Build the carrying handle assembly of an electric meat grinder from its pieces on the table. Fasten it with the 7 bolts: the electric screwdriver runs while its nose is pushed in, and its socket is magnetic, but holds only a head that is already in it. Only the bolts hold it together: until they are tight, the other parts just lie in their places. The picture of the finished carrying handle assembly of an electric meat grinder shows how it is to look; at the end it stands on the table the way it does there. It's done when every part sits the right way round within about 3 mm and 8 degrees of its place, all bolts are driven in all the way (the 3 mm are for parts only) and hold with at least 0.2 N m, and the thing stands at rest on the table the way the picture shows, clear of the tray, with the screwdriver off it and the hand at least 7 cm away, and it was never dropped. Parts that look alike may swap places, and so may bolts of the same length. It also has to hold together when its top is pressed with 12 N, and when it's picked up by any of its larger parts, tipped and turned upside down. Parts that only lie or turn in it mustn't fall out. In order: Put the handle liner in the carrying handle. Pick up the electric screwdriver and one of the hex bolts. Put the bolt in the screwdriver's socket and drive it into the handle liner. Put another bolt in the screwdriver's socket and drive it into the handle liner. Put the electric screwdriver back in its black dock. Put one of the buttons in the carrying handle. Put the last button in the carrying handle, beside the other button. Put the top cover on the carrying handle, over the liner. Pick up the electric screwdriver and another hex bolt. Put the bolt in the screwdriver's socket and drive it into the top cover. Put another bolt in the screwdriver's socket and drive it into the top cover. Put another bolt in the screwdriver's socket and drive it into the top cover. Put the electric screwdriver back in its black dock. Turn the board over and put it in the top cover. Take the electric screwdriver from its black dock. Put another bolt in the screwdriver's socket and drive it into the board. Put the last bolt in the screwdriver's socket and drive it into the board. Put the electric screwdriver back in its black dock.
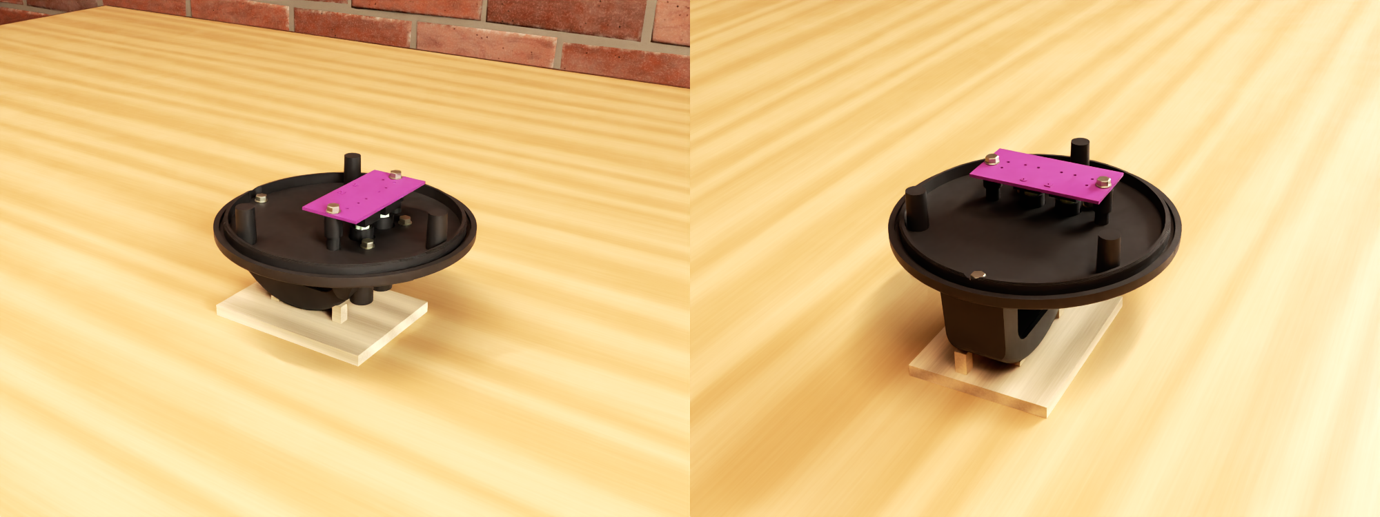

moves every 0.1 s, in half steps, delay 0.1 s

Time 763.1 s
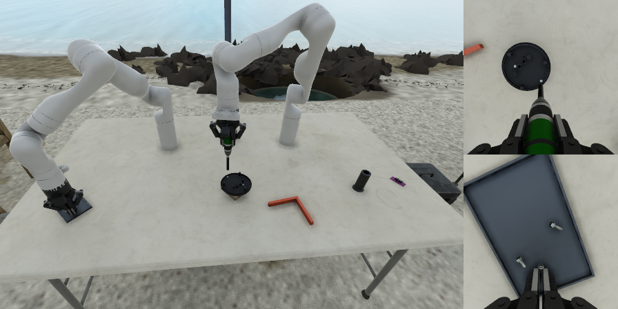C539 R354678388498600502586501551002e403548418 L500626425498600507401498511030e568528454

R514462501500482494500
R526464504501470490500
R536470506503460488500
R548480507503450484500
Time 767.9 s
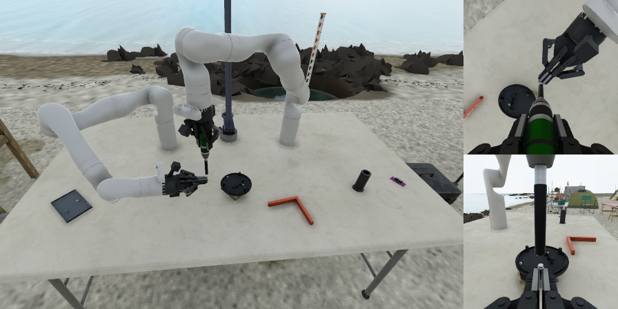C539 R478654401593514535536496407002e351601420 L480614405501600508415497552030e542548442

L500498500
hold
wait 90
L500502500
L500506498
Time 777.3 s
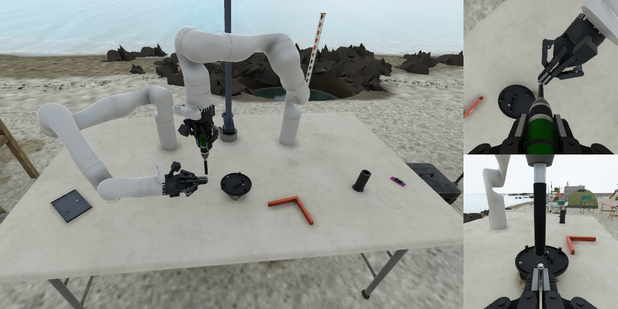C539 R478654401593514535536496407002e351601420 L479614405501600508415497552030e542548442

L502512498
L502516498
R500498500 L502516500
L500512500
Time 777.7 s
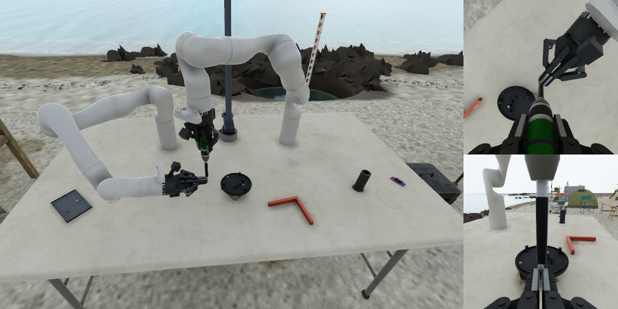C539 R478654401593514535536497407002e351601420 L480618405501600508415497552030e543548441

L500510500
L500512500
L500516500
L500514500
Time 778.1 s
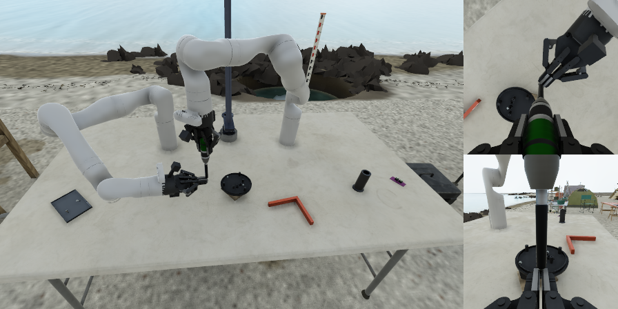C539 R477654401593514535536497407002e351600420 L480619405501600507415497552030e544548441

hold
hold
L502510500
hold
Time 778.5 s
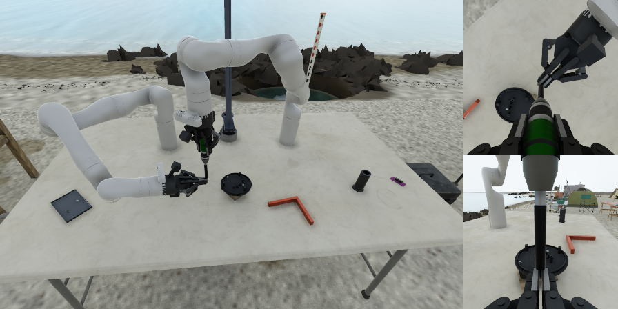C539 R478654401593514535536496407003e351600420 L480619405501600507415497552030e544548441

L500506500
L498498500
L498498500
L498498498
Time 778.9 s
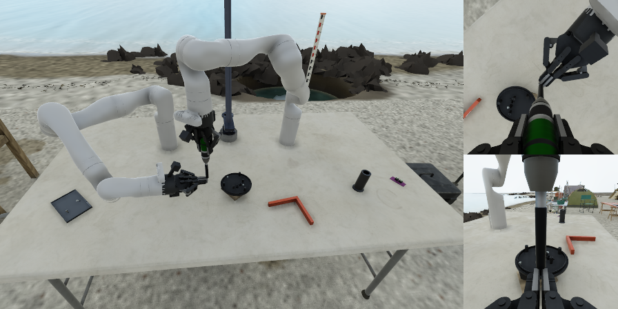C539 R478654401593514535536496407002e351600420 L480619405502600508415497552030e543548441

hold
hold
hold
hold
Le499484516
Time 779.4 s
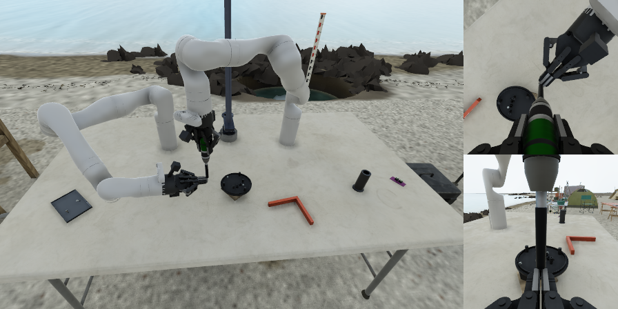C539 R478654401593514535536496407002e351600420 L480619405502600508415497552030e543549441

hold
hold
hold
hold
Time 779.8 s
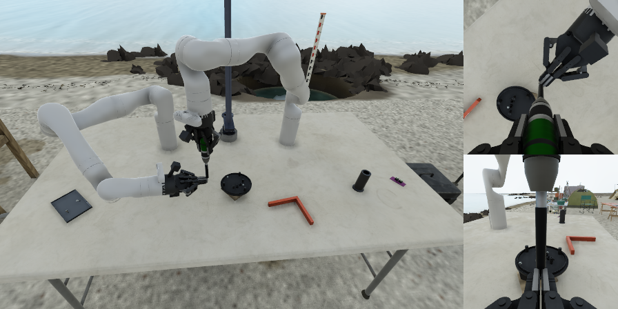C539 R478654401593514535536497407001e351600420 L480619405502600508415497552030e542547443

hold
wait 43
R502500500500500500504
hold
hold
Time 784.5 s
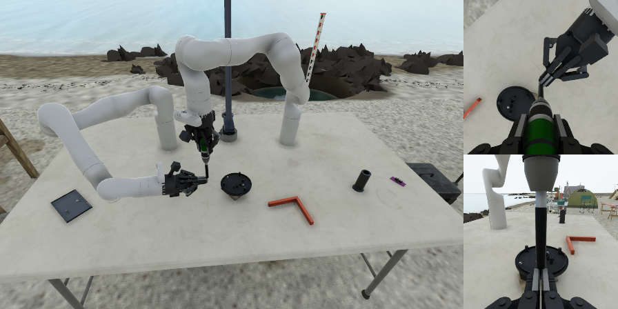C539 R478654401593514535536497407010e351600420 L480619405501600508415497552030e542547443

L500494500
L504492500
L512490503
L524494503
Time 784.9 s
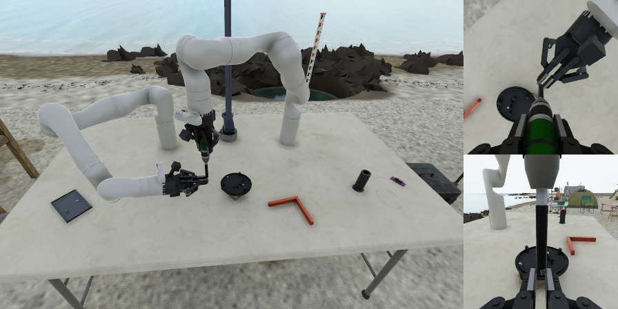C539 R478654401593514535536497407010e351600420 L481618405501600507415497552030e544546443

L538500502
R502502504500500502497 L556506503
R513502513498500506500 L574514507500500500500
R531502524495500512500 L582524507
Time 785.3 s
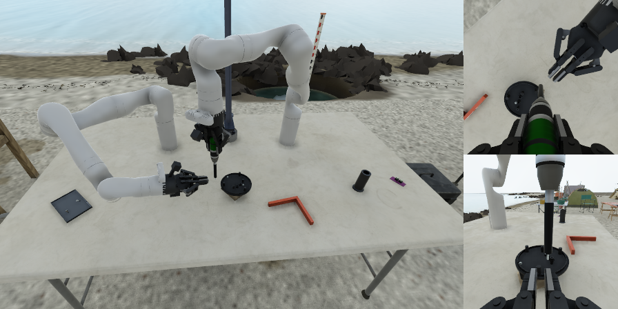C539 R479654402592516535536497407004e351599420 L492620406501600507415497552030e556539444

R552504537493500518500 L580530507
R563506546493500520500 L570532506
R567512550493500522500 L554532505500500500500
R563518546493500520500 L536532504
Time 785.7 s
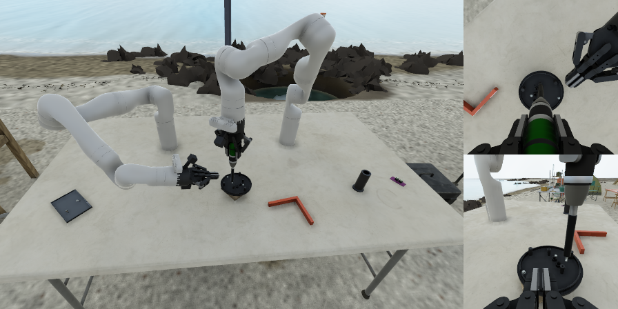C539 R492656411589530534537497407004e359588416 L507627407501600507415497552030e569533446

R552524537495500516500 L520528501
R537530524495502510500 L510522501
R523534513498502506500 L504514500
R514532507 L500508500
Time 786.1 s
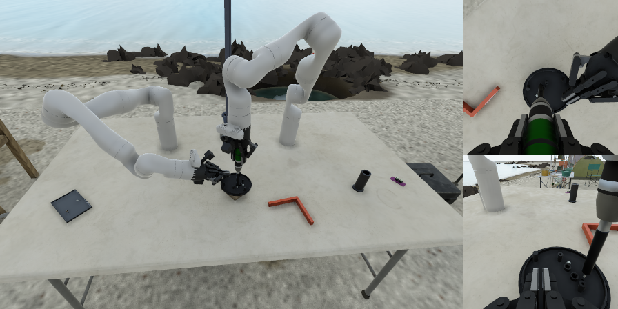C539 R500661417587538533537497407004e366585412 L510632408501600507415497552030e571533446

R508526504 L498502500
R504522502
R502514502
R500510500
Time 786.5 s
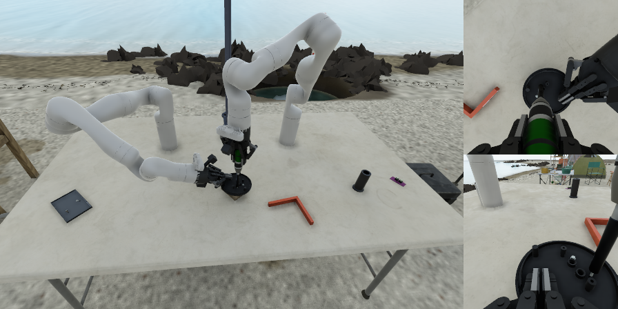C539 R502666418587538533537497407003e368590410 L510633408501600507415497552030e571533446

hold
R500512502
hold
hold
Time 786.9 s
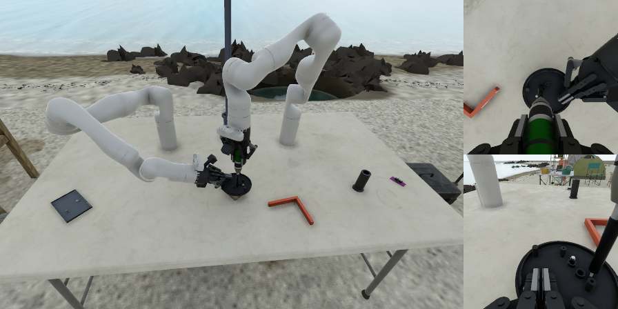C539 R502666418587537533537497407003e368591410 L510633408501600507415497552030e571533446

hold
hold
hold
hold
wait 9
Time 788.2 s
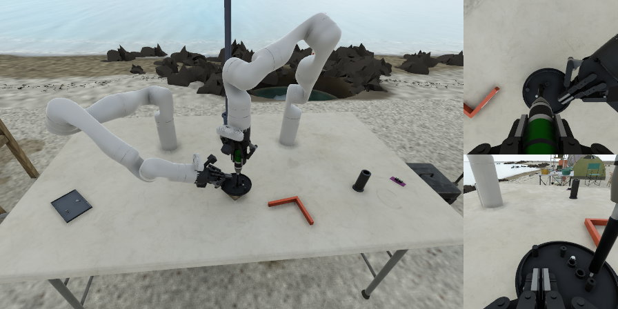C539 R502666418587537533537497407003e368591410 L510633408501600507415497552030e571533446

hold
hold
hold
hold
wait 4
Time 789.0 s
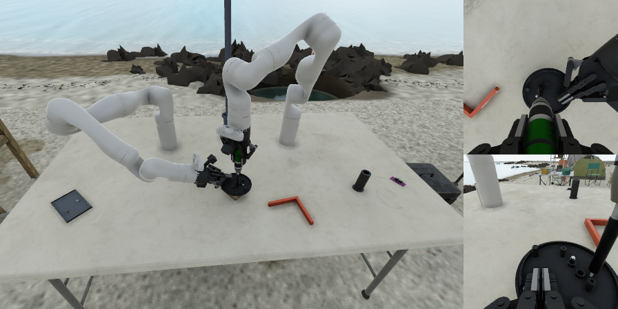C539 R502666418587537533537497407003e368591410 L510633408501600507415497552030e571533446

hold
hold
hold
hold
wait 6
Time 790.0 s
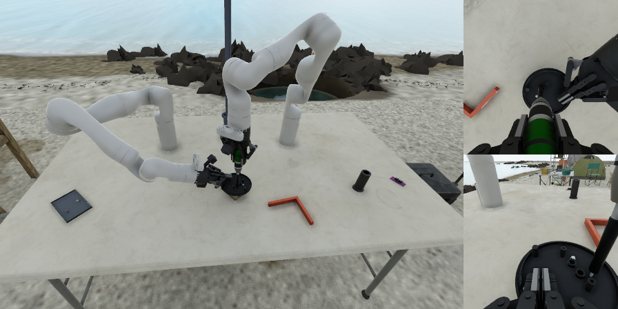C539 R502666418587537533537497407003e368591410 L510633408501600507415497552030e571533446

hold
hold
hold
hold
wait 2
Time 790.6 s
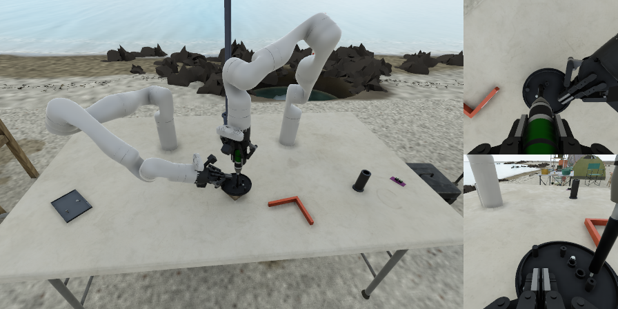C539 R502666418587537533537497407003e368591410 L510633408501600507415497552030e571533446

hold
hold
hold
hold
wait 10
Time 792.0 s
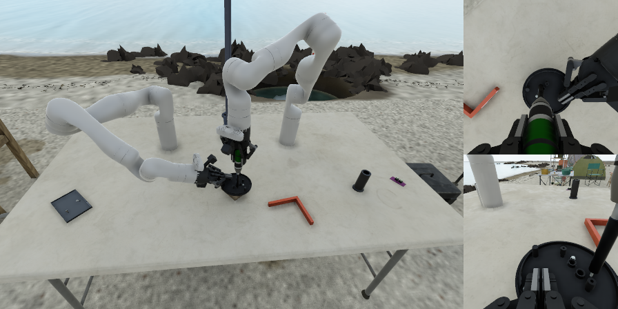C539 R502666418587537533537497407003e368591410 L510633408501600507415497552030e571533446

hold
hold
hold
hold
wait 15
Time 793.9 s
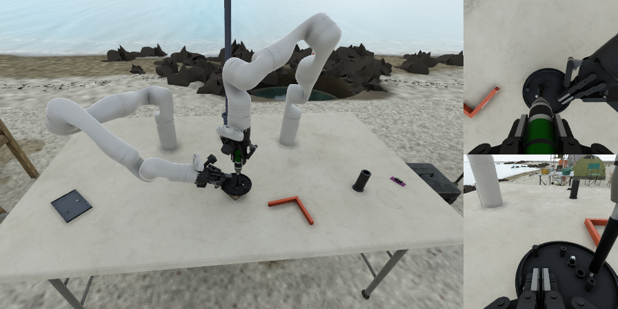C539 R502666418587537533537497407003e368591410 L510633408501600507415497552030e571533446

hold
hold
hold
hold
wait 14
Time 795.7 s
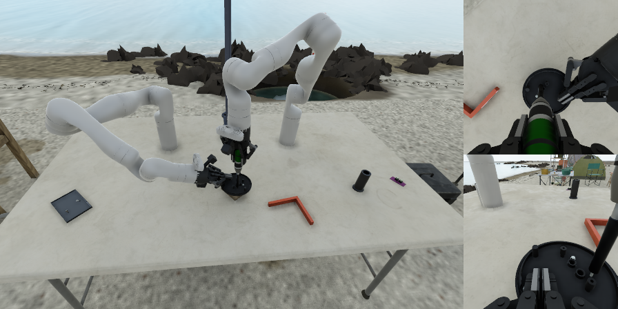C539 R502666418587537533537497407003e368591410 L510633408501600507415497552030e571533446

hold
hold
hold
hold
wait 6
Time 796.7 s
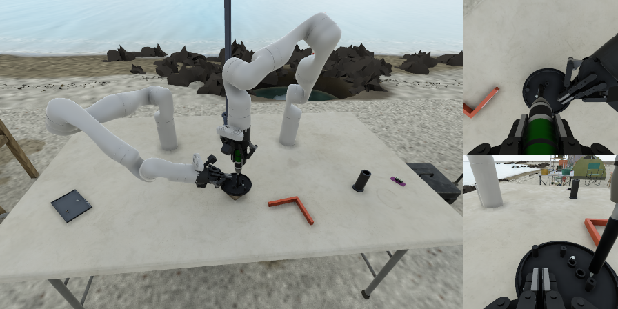C539 R502666418587537533537497407003e368591410 L510633408501600507415497552030e571533446

hold
hold
hold
hold
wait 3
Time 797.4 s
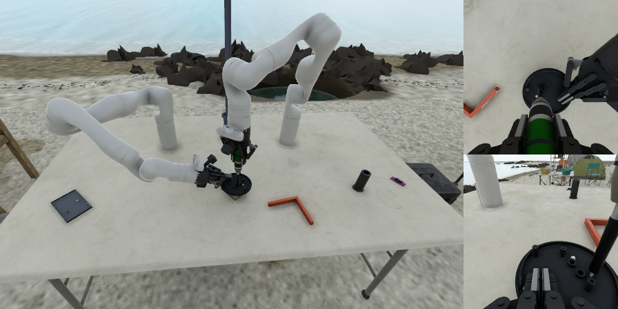C539 R502666418587537533537497407003e368591410 L510633408501600507415497552030e571533446

hold
L500500500
L500502500
L500504500
L502506500
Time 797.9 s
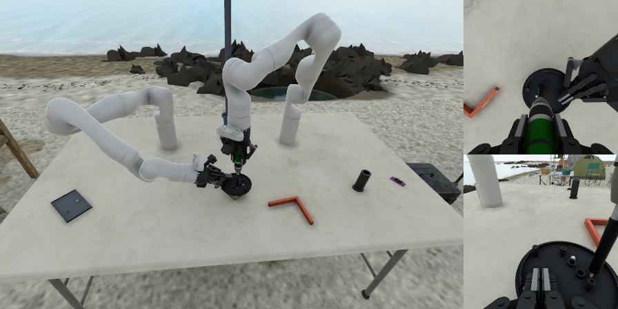C539 R502666418587537533537497407003e368591410 L510633408501600507415497552030e571534446

L500504500
L500504500
L500504500
hold
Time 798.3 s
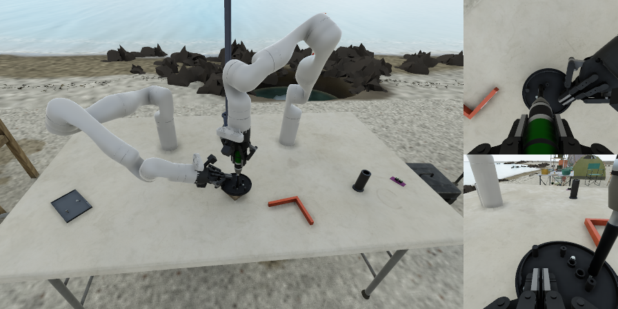C539 R502666418587537533537497407003e368591410 L510634408501600507415497552030e571534445

hold
L500500500
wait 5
L500500500
L500506500
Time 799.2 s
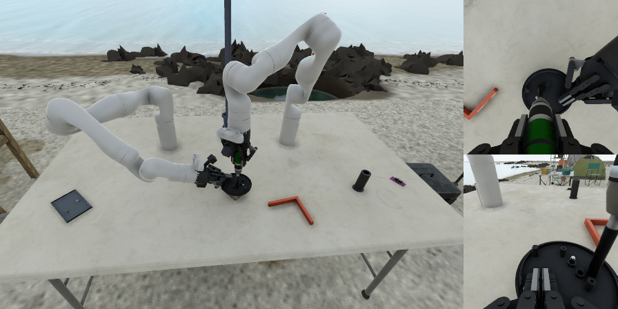C539 R502666418587537533537497407003e368591410 L510635408501600507415497552030e571534445

L500512500
L500516500
L500516500
hold
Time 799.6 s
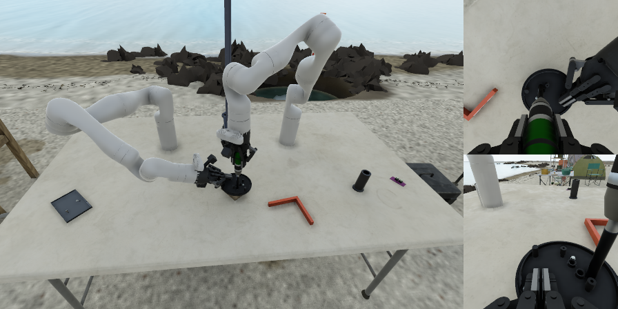C539 R502666418587537533537497407003e368591410 L510637408501600507415497552030e571535445

hold
hold
hold
hold
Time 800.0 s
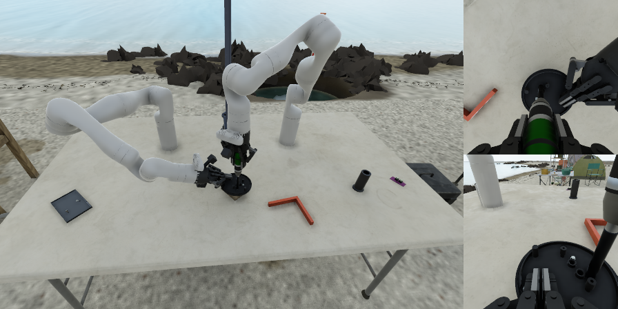C539 R502666418587537533537497407003e368591410 L510637408501600507415497552030e571535445

hold
L502512500
hold
hold
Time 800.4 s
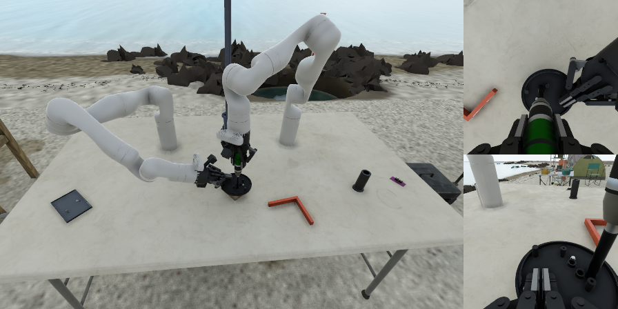C539 R502666418587537533537497407003e368591410 L510637408501600507415497552030e571534445

hold
hold
L500512500
hold
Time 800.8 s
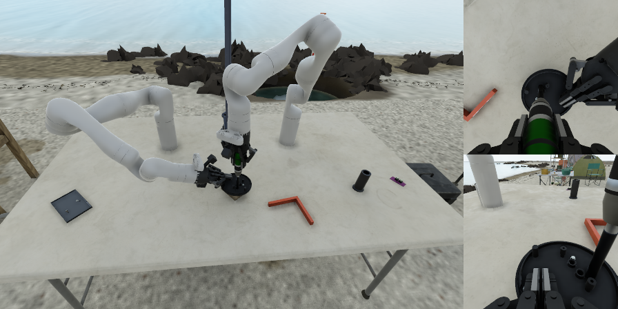C539 R502666418587537533537497407003e368591410 L510637408501600507415497552030e571534445

hold
hold
hold
hold
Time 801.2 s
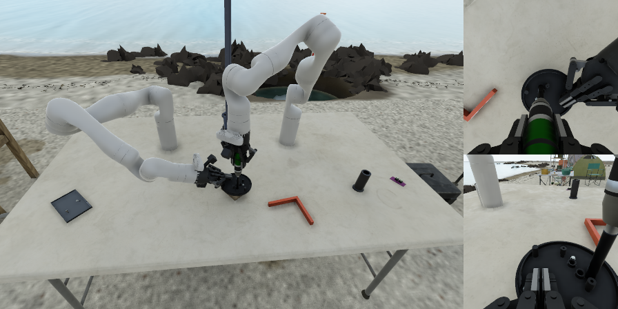C539 R502666418587537533537497407003e368591410 L510637408501600507415497552030e571535445

hold
hold
hold
hold
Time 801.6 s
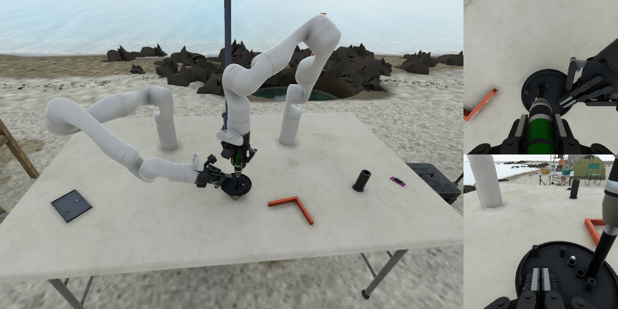C539 R502666418587537533537497407003e368591410 L510637408501600507415497552030e571535445

hold
hold
hold
hold
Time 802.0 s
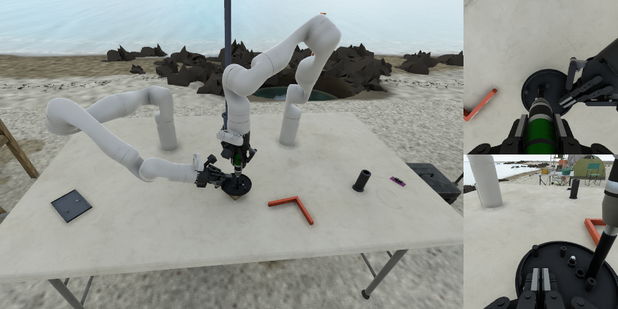C539 R502666418587537533537497407003e368591410 L510637408501600507415497552030e571535445

hold
L502510500
hold
hold
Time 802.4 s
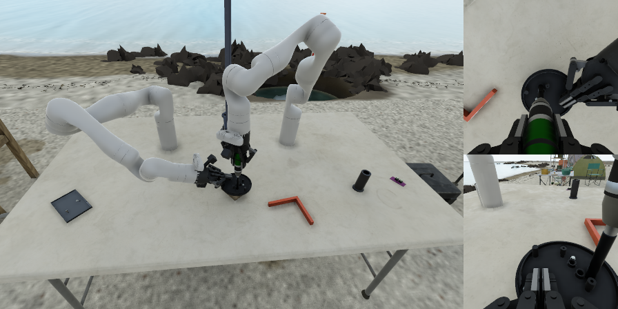C539 R502666418587537533537497407003e368591410 L510637408501600507415497552030e571535445

L500510500
hold
L500512500
hold
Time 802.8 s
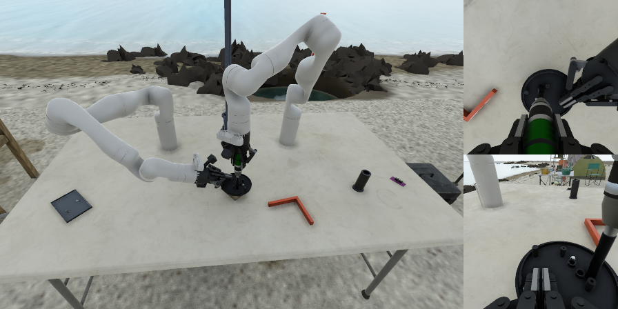C539 R502666418587537533537497407003e368591410 L510637408501600507415497552030e571535444

hold
L502512500
hold
L502512500
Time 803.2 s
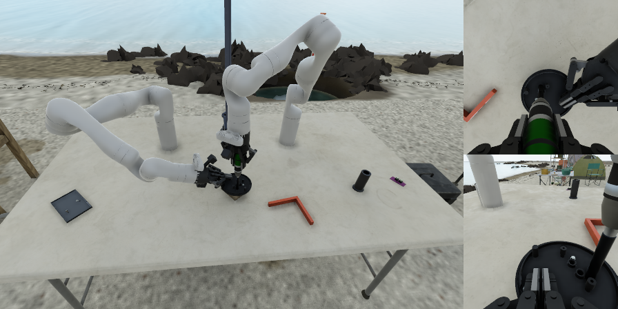C539 R502666418587537533537497407003e368591410 L510638408501600507415497552030e571535444

hold
hold
L500514500
hold
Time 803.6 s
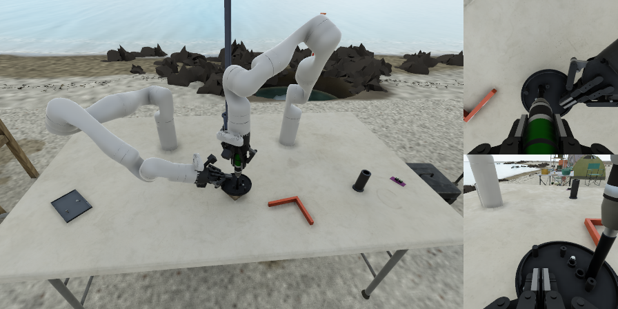C539 R502666418587537533537497407003e368591410 L510638408501600507415497552030e571535444

hold
hold
hold
hold
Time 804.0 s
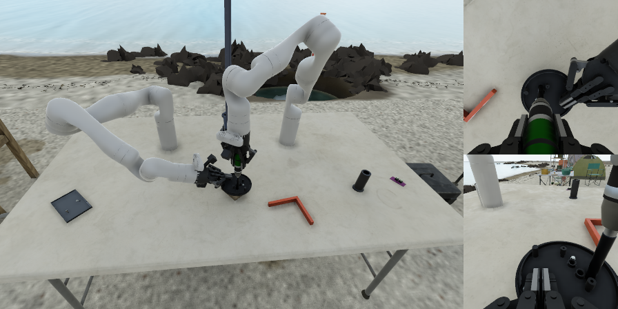C539 R502666418587537533537497407003e368591410 L510638408501600507415497552030e571535444

hold
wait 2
Le513512485
hold
hold
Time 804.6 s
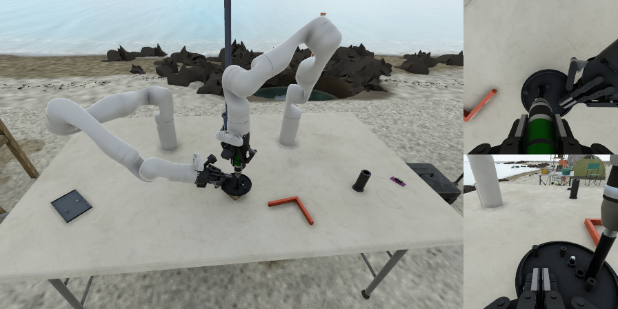C539 R502666418587537533537497407003e368591410 L510638408501600507415498552030e572536443

hold
hold
hold
hold
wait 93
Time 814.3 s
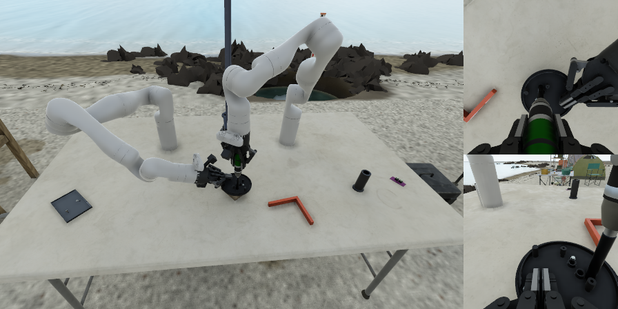C539 R502666418587537533536497407003e368591410 L510638408501600507415497552030e572536443

hold
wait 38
L502510500
L502508500
L502498500
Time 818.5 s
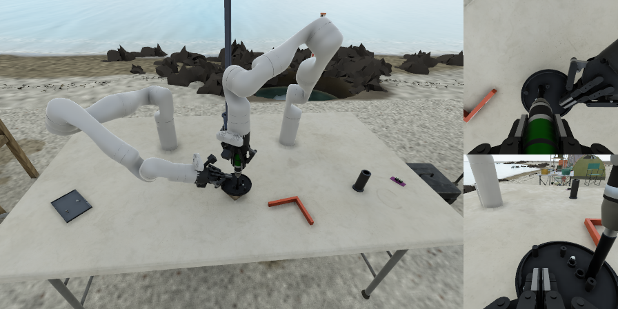C539 R502666418587537533536497407003e368591410 L510638408501600507415497552030e572536443

L502486500
R500510500 L508474500500498500500
R500506500 L518456503500494500500
R498502500500500502503 L534448502498488500500
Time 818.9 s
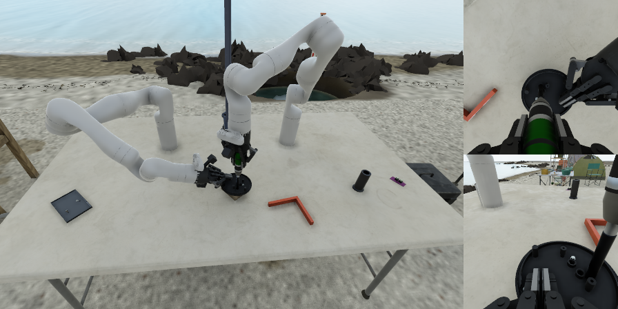C539 R502666418587537533537497407003e368591410 L511634408501600507414497551030e574534445

L552458505500482500500
L572470506500476500500
R498506500 L588478509500470500500
R494500500 L598486510500466500500
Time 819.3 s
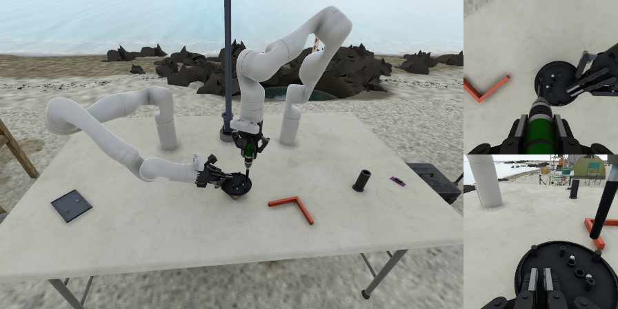C539 R502666418587538533537497407008e368591410 L523626409500600506407497538030e584526454

R488488499e500476508 L604490510500464500500
R480474497 L604490510500464500500
R472460492 L604488510498464500500
R458456491 L604488510500464500500
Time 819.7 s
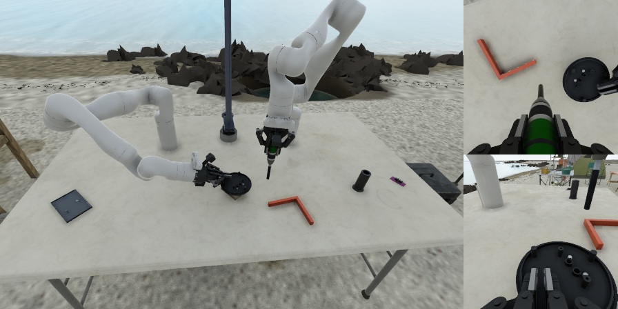C539 R499662417587538533536497407008e366584413 L546624412498600505401497512030e595519467

R440454490 L602488510500464500500
R427458489 L601490512500464500500
R413464489 L601490512500464500500
R404468492 L603490512500464500500
